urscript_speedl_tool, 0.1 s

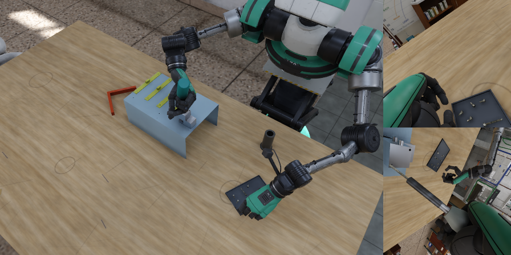R -65 718 619, -48 40 -78, 86 38 -34, 0, tips 16 49 121, 24 46 124, 5 37 119, -10 39 74, -22 37 71. L 181 969 436, -13 97 18, 81 0 59, 3, tips 18 -34 106, 18 -60 108, 6 -44 74, -10 -40 66, -22 -39 59. Base. Camera 1013, -1 78 62, 100 1 0

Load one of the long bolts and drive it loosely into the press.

speedl(in_tool([-0.001, -0.001, 0.005, 0.00, 0.00, 0.00]), a=5) # right
rq_move(255) # right
set_thumb([0.000, 0.000, 0.000]) # right
set_index([0.000, 0.000, 0.000]) # right
set_middle([0.000, 0.000, 0.000]) # right
set_ring([0.000, 0.000, 0.000]) # right
set_little([0.000, 0.000, 0.000]) # right
speedl(in_tool([0.000, 0.000, 0.000, 0.00, 0.00, 0.00]), a=5) # left
rq_move(249) # left
set_thumb([0.000, 0.000, 0.000]) # left
set_index([0.000, 0.000, 0.000]) # left
set_middle([0.000, 0.000, 0.000]) # left
set_ring([0.000, 0.000, 0.000]) # left
set_little([0.000, 0.000, 0.000]) # left
set_base([0.000, 0.000, 0.00])
